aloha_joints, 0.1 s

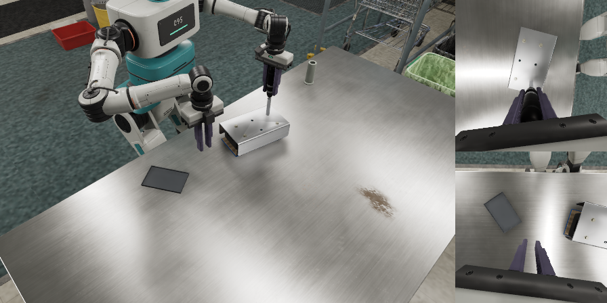R joints 82 53 -75 103 -93 100 68, 459 -269 913, 0 0 -100, 34 94 0, 21. L joints 78 17 -60 82 74 -114 -34, 507 88 950, 0 0 -100, -100 5 0, 31. Torso joints 318. Base. Camera 1008 -952 1745, -39 59 -70, 83 56 1
[1.365, 0.294, -1.045, 1.431, 1.288, -1.986, -0.598, 0.24, 1.433, 0.932, -1.301, 1.798, -1.616, 1.740, 1.194, 0.16, 0.318, 0.000, 0.000, 0.000]

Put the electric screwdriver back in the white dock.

[1.360, 0.294, -1.050, 1.431, 1.284, -1.982, -0.600, 0.11, 1.433, 0.931, -1.301, 1.795, -1.616, 1.741, 1.192, 0.16, 0.318, 0.000, 0.000, 0.000]
